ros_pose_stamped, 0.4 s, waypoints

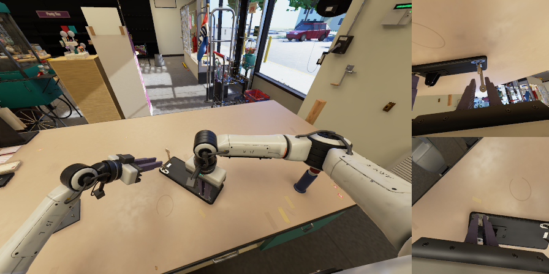R 416 -85 57, 0 1 -100, 74 67 1, 12. L 578 91 105, 55 -59 -59, 73 68 0, 28. Base. Head -14 40. Camera 153 -21 565, 75 -19 -64, -25 -97 0
right_pose: {position: {x: 0.4159, y: -0.0847, z: 0.0569}, orientation: {x: 0.405, y: 0.915, z: 0.005, w: 0.000}}
right_gripper: {position: 0.0116}
left_pose: {position: {x: 0.5778, y: 0.0906, z: 0.1054}, orientation: {x: 0.356, y: 0.817, z: -0.183, w: 0.416}}
left_gripper: {position: 0.0276}
base: {forward: 0.0000, left: 0.0000, turn_left: 0.000}
head: {pan: -0.250, tilt: 0.692}

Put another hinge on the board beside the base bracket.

right_pose: {position: {x: 0.4196, y: -0.0899, z: 0.0459}, orientation: {x: 0.408, y: 0.913, z: 0.001, w: 0.001}}
right_gripper: {position: 0.0000}
left_pose: {position: {x: 0.5778, y: 0.0906, z: 0.1053}, orientation: {x: 0.356, y: 0.817, z: -0.183, w: 0.416}}
